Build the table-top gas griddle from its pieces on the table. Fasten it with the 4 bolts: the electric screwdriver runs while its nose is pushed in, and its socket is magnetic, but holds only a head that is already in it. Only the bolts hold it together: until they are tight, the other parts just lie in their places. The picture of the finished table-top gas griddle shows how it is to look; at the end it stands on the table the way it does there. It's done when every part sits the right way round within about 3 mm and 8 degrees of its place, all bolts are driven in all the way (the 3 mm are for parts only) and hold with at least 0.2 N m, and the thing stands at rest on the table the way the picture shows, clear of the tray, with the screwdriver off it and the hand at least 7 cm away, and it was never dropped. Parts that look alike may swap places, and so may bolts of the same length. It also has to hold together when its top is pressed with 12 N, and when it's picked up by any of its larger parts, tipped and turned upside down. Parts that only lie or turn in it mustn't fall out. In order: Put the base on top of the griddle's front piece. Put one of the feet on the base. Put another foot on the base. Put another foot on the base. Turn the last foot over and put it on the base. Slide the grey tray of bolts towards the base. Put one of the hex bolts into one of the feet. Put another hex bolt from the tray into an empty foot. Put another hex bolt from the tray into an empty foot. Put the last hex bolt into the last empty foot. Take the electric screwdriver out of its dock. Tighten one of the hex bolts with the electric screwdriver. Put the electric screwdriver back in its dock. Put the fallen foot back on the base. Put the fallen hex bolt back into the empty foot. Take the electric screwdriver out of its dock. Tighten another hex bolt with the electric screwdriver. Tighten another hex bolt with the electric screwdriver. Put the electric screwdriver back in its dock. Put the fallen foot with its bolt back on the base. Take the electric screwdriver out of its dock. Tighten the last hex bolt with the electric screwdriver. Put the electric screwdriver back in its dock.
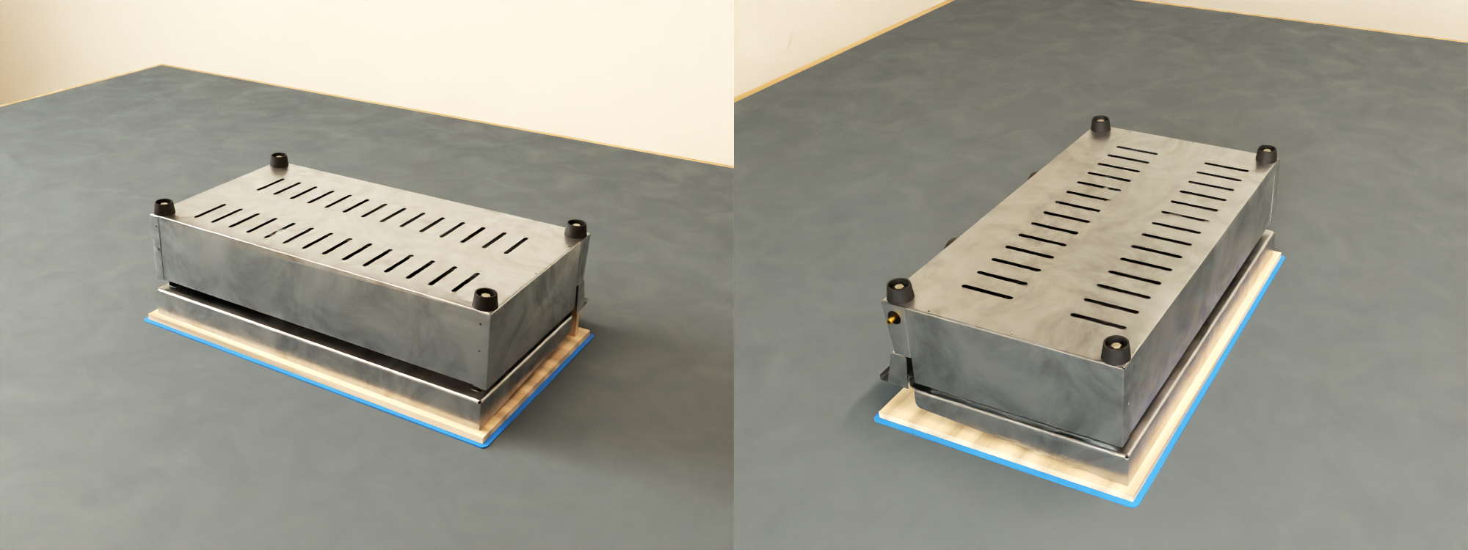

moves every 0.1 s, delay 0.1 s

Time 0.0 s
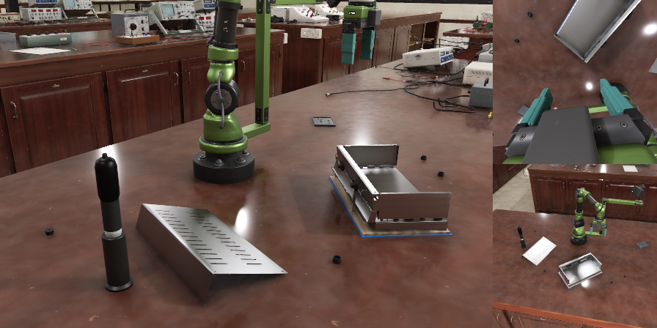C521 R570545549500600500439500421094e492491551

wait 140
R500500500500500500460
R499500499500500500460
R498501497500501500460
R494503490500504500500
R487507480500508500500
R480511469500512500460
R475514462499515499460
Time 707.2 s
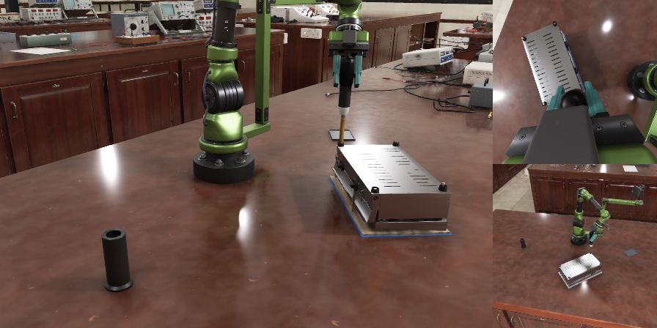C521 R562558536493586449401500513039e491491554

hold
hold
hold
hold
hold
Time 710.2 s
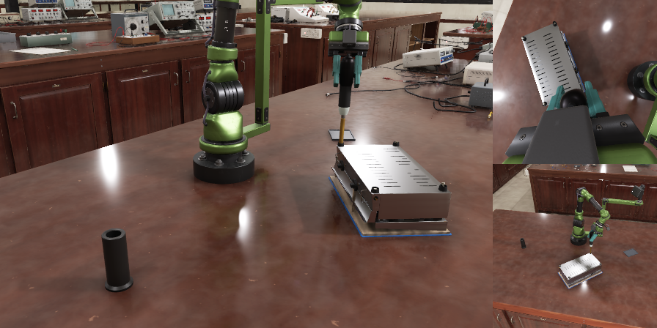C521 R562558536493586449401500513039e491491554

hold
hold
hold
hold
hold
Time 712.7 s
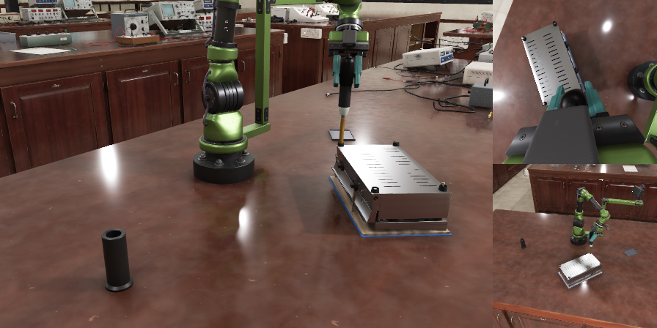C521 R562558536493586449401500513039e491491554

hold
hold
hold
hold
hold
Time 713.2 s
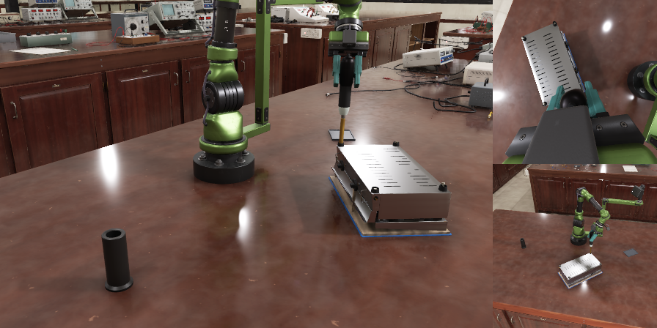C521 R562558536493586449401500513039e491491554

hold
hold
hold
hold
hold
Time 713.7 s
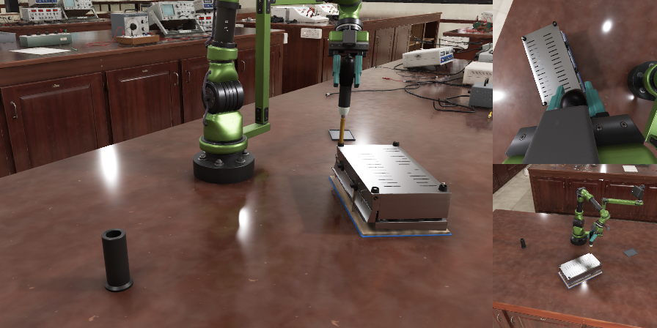C521 R562558536493586449401500513039e491491554

hold
hold
hold
R500500500
R500496500
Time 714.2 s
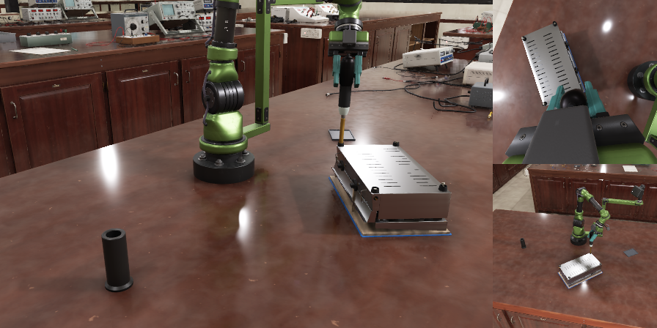C521 R562558536493586449401500513039e491491554

R502490500
R506483501500498500500
R516480502500494499500
R529484502500489500500e521503472
R541489502500485500500
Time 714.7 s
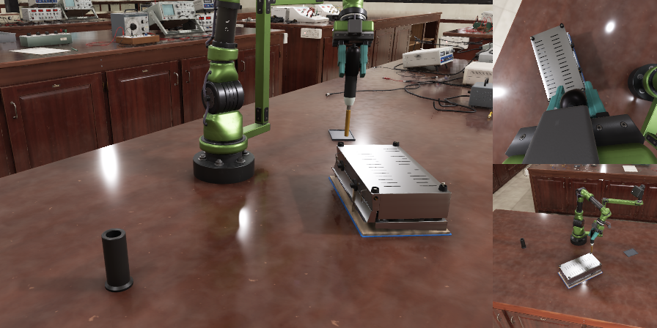C521 R568551536498586449400500504039e495491549

R550494503500483500500
R553496506500481500500
R553497507500480500500
R549498507500482499500
R541502507500485499500
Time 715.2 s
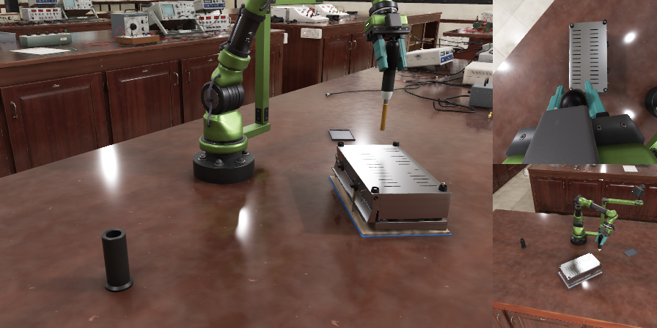C521 R595549539514586451404500472039e516499536

R529505505500489499500
R516506503500494499500
R506504501500497500500
R501501500500499500500
hold
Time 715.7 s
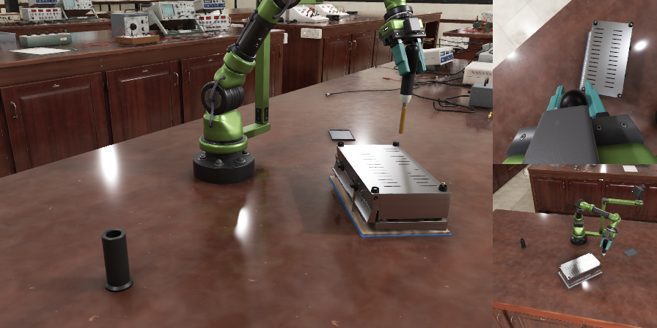C521 R603551541520586453408500462039e522502535

hold
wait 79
R500500500
R499500497501500500500
R498501493503500501500
R497501490505500501500
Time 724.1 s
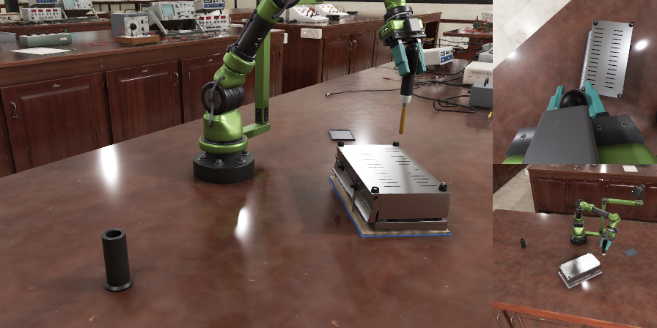C521 R603551539520587455408501462039e521501534

R497502490506500501500
R498503489505500501500
R498504488505500502500e498503488
R498503490504500502500
R498502492503500501500
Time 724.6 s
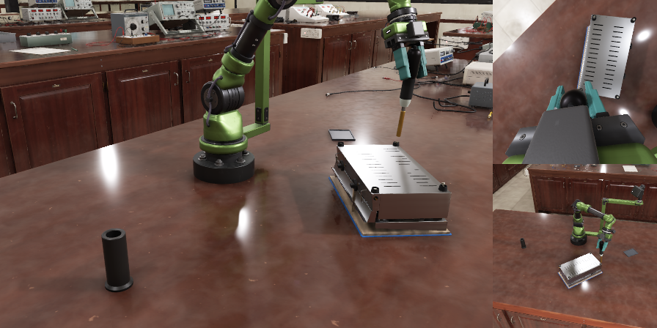C521 R602553533517591463407502462039e519502529

R499502495502500500500
R500502498
R500502500
R500502501
R500502500
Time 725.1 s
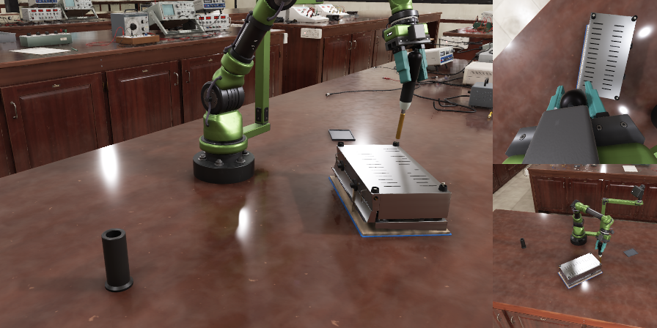C521 R602555532517592465407503462039e518502527

R500502500
hold
R500500501501500500500
hold
hold
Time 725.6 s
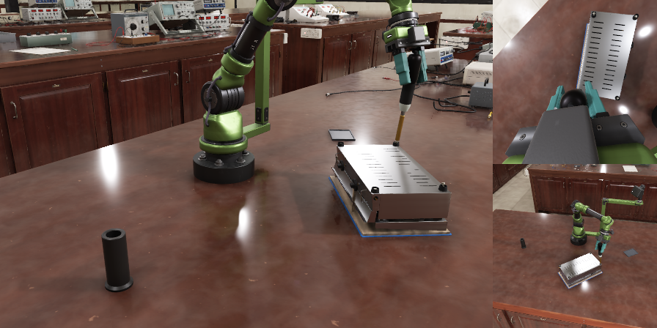C521 R602556532517592465407503462039e518503527

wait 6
R499500500
R499501500
R499502500
hold
R500501500
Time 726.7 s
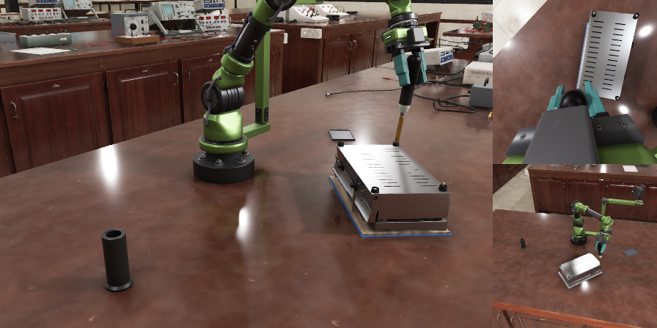C521 R601557532517592465407503462039e518502527

R500501500
R500502500
hold
R499503501
R500503500
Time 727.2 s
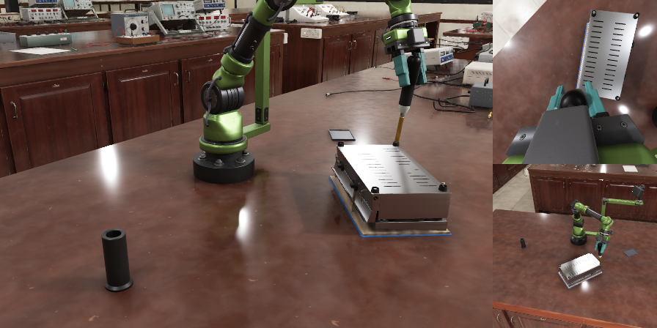C521 R601557532517592465407503462039e518502527

R501502500
hold
R501503502
R500503503
R499502503500500500500
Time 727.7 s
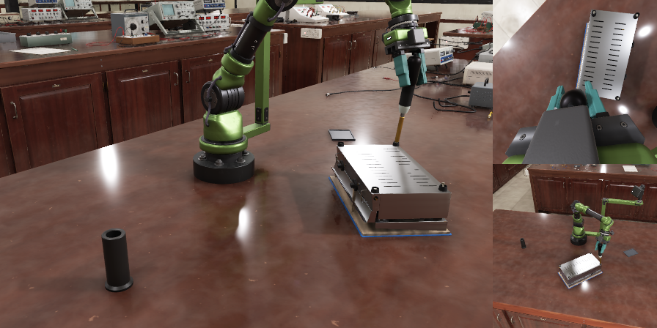C521 R602557533517592465408502462039e519503527

R498502502
R497503501
R497503500
R499503499
R500503498
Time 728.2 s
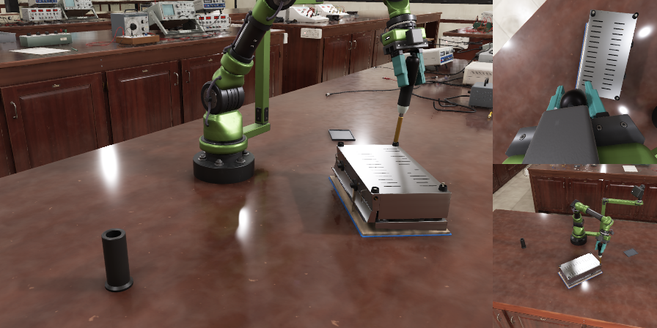C521 R601557533517592465408503462039e518502527

R502503498
hold
R502502499
R500501502498500499500
R499501505496500498500
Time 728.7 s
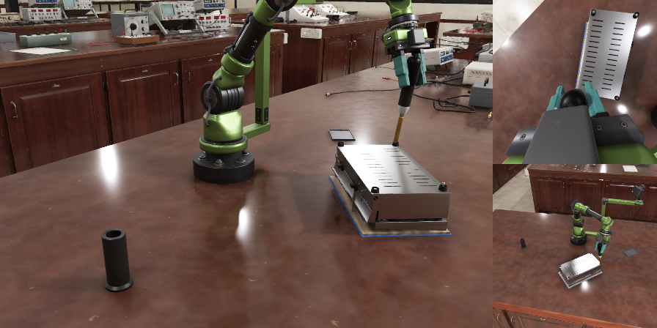C521 R601557532516592465408502462039e519503527

R498500509494500497500
R498500511493500497500
R497500512493500497500
R497500510494500498500
R498500506
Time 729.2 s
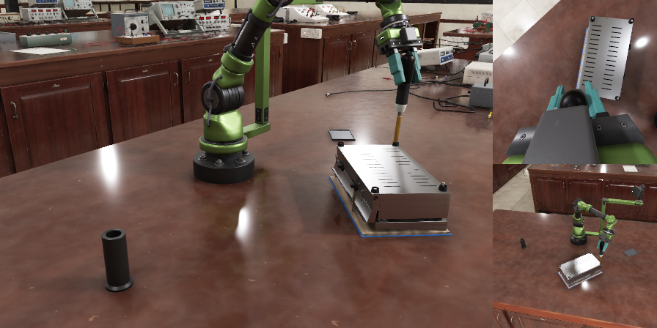C521 R600556538520586454408501461039e518500532

R500500502499501500500
R500500500
R500499499
hold
hold
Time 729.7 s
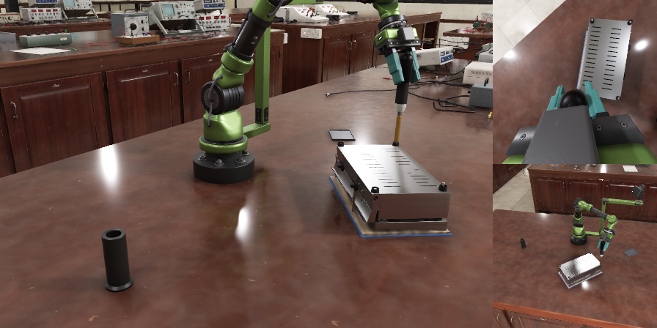C521 R600556538520586453407501462039e518500533

hold
hold
hold
hold
hold
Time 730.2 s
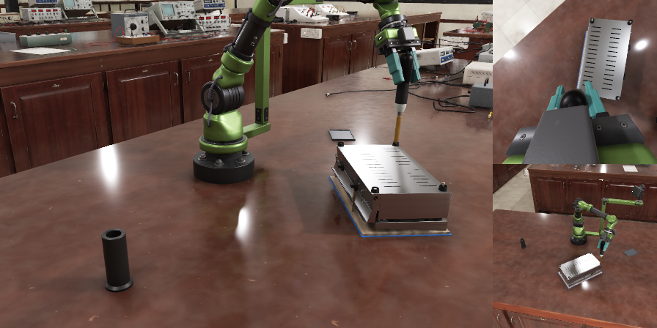C521 R600556538520586453407501462039e518500533

hold
hold
hold
hold
hold
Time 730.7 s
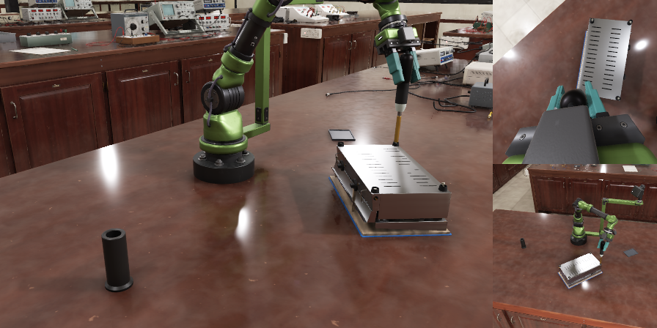C521 R600556538520586453407501462039e518500533

hold
hold
hold
hold
hold
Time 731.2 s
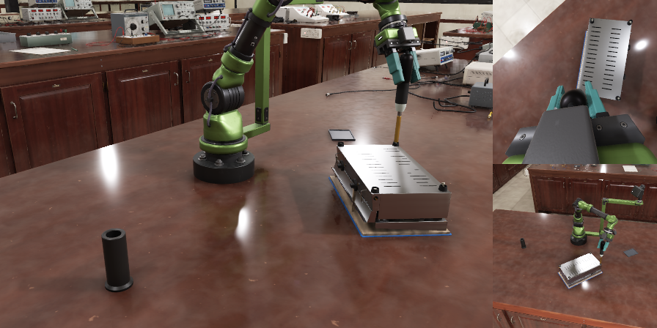C521 R600556538520586453407501462039e518500533

hold
R500500500
R501501500
R501502501
R501503501
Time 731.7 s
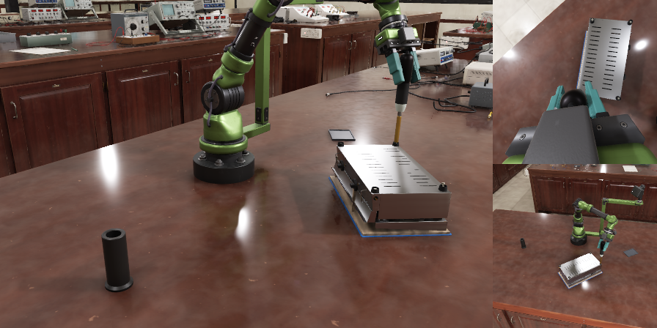C521 R600556538520586453407500462039e518501533

R501504501
R500504501
hold
R499503501
R499503500
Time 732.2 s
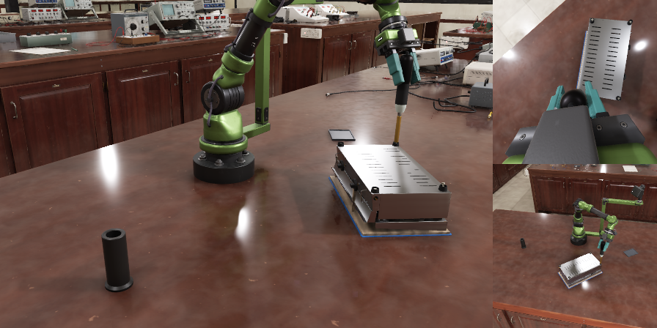C521 R600557538520586452407500462039e518501533

R499504499
hold
R500503499
R501503499
hold
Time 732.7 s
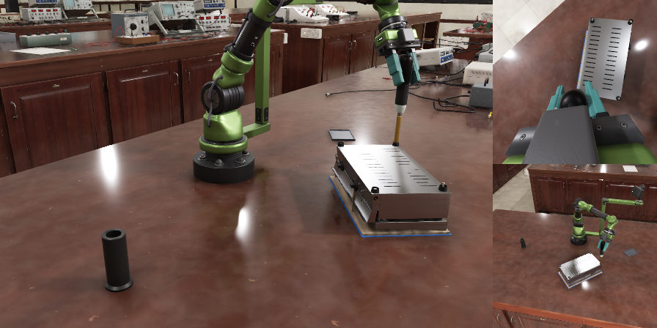C521 R600557538520586453407501462039e518501533

hold
R500503500
hold
R500504500
hold
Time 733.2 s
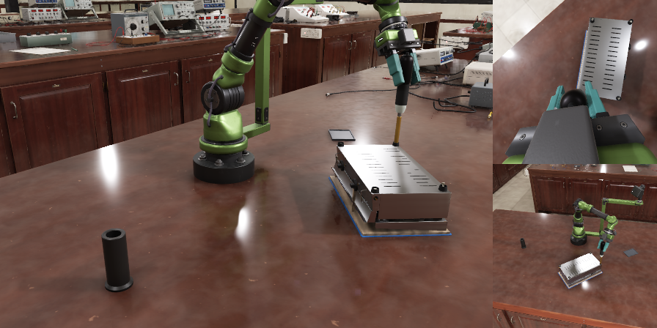C521 R600557538520586453407500462039e518501533

hold
hold
hold
hold
hold
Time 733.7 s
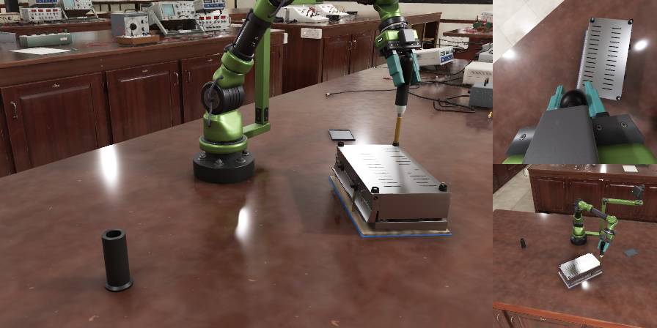C521 R600557538520586453407500462039e518501533

R500504500
hold
hold
hold
hold
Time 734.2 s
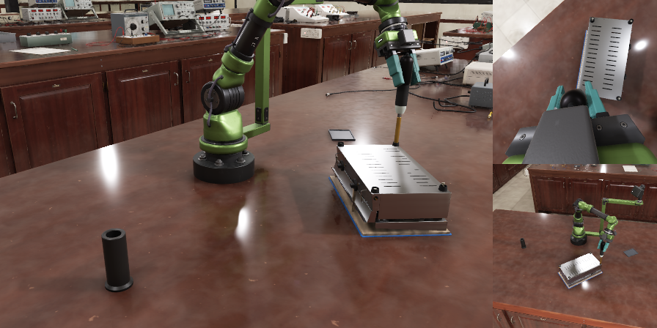C521 R600558538520586453407500462039e519501533

R500504500
hold
hold
hold
R500504500
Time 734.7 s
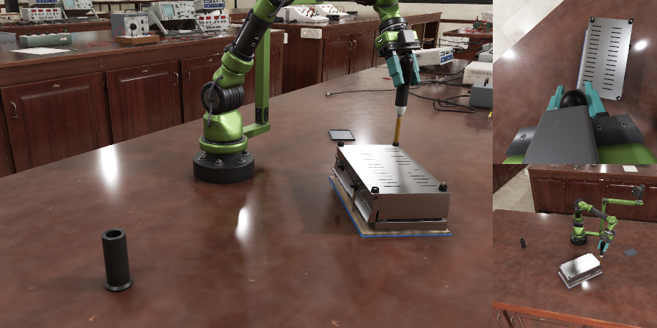C521 R600558538520586453407500462039e519501533

hold
hold
hold
R500504500
hold
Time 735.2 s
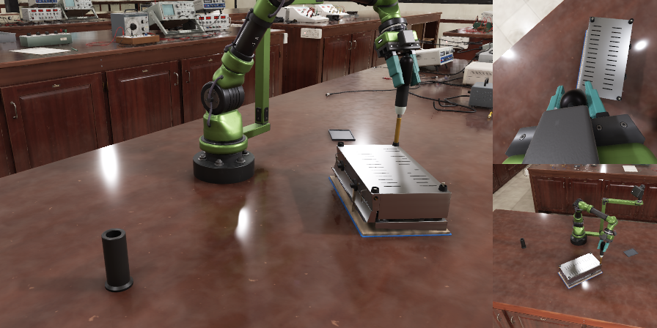C521 R600558538520586453407500462039e519501533

hold
hold
hold
hold
hold
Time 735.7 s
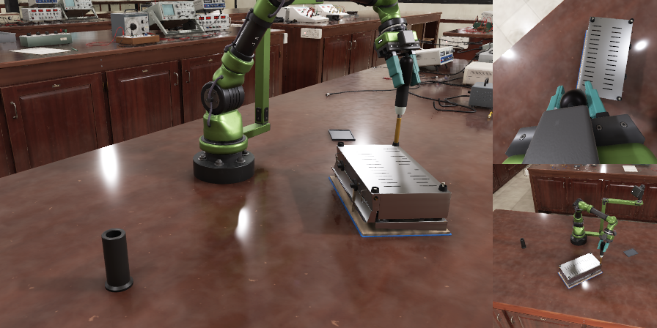C521 R600558538520586453407500462039e519501533

hold
hold
hold
hold
hold
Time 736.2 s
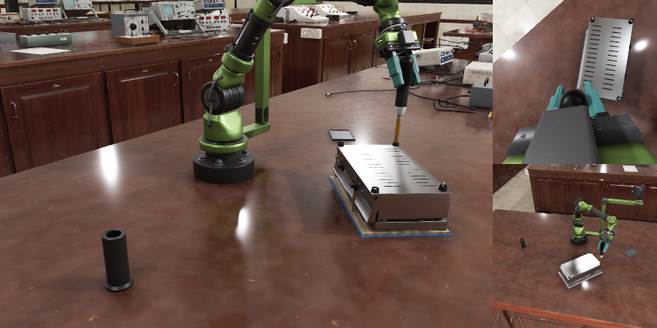C521 R600558538520586453407500462039e519501533

hold
hold
hold
hold
hold
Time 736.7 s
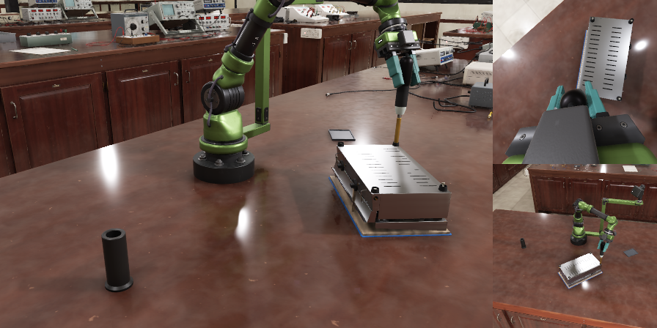C521 R600558538520586453407500462039e519501533

hold
hold
hold
hold
hold
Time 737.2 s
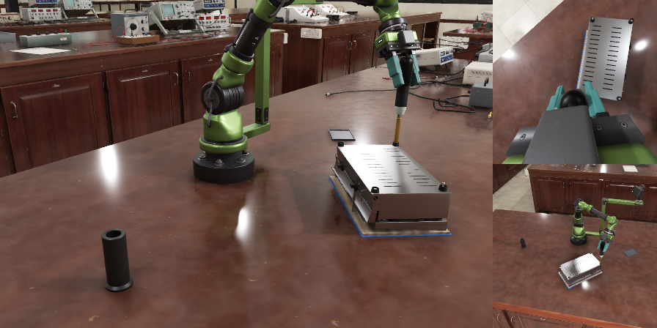C521 R600558538520586453407500462039e519501533

hold
hold
hold
hold
hold
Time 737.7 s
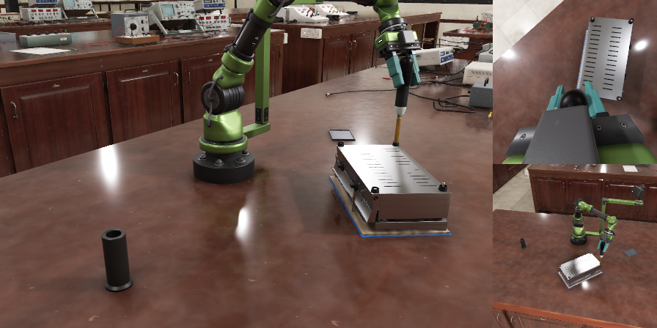C521 R600558538520586453407500462039e519501533

hold
hold
hold
hold
hold
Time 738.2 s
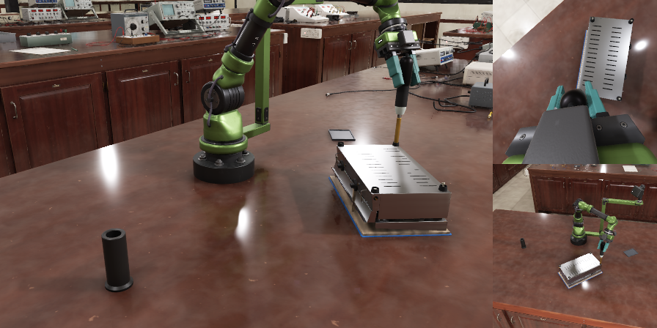C521 R600558538520586453407500462039e519501533

hold
hold
hold
hold
hold
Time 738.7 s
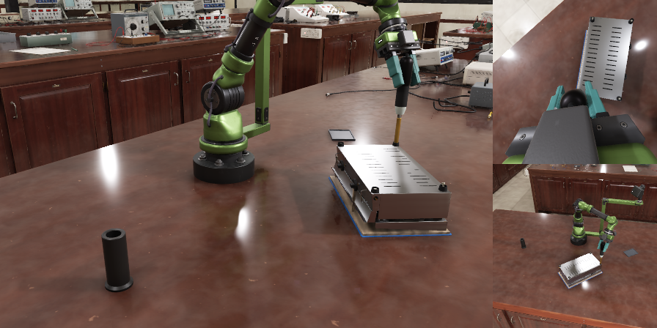C521 R600558538520586453407500462039e519501533

hold
hold
hold
hold
hold
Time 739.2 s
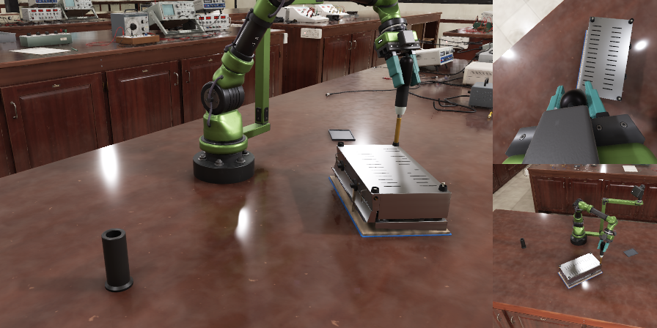C521 R600558538520586453407500462039e519501533

hold
hold
hold
hold
hold
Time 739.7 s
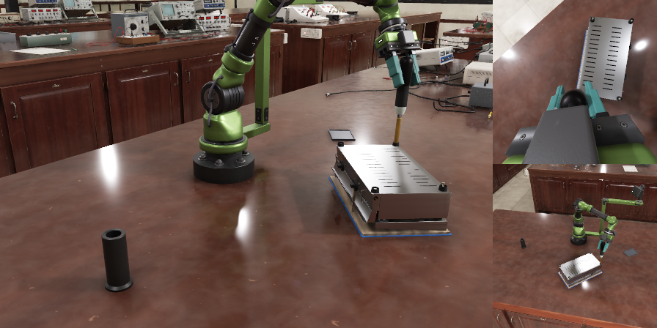C521 R600558538520586453407501462039e519501533

hold
hold
hold
hold
hold
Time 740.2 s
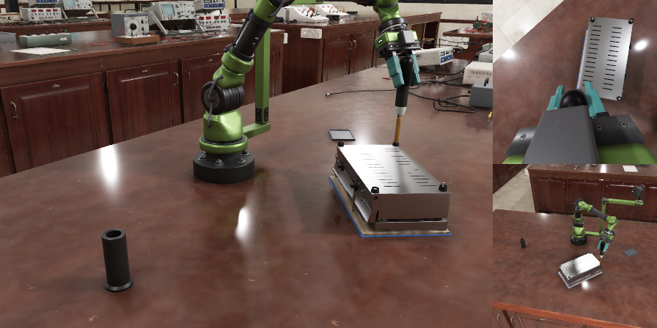C521 R600558538520586453407501462039e519501533

hold
hold
hold
hold
hold
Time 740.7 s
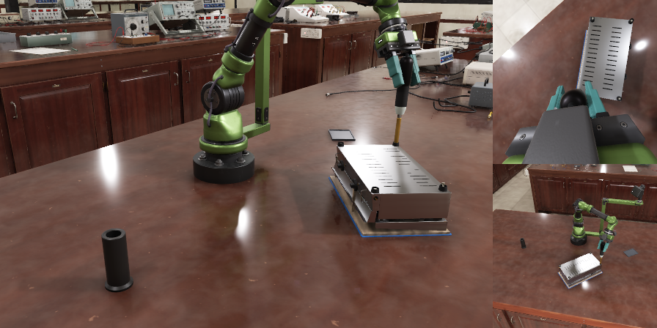C521 R600558538520586453407501462039e519501533

hold
hold
hold
hold
hold
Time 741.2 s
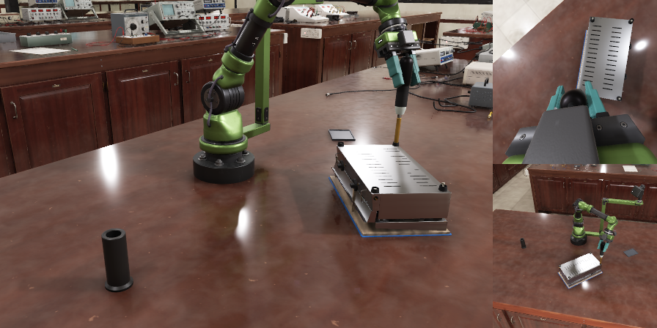C521 R600558538520586453407501462039e519501533

hold
hold
hold
hold
hold
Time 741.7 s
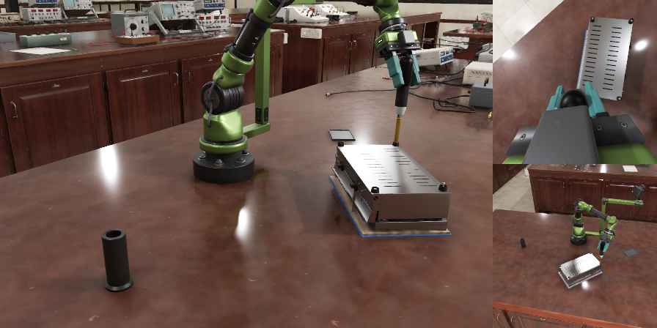C521 R600558538520586453407501462039e519501533

hold
hold
hold
hold
hold
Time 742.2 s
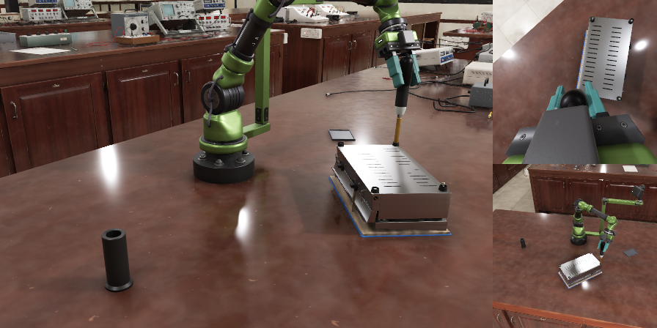C521 R600558538520586453407501462039e519501533

hold
hold
hold
hold
hold
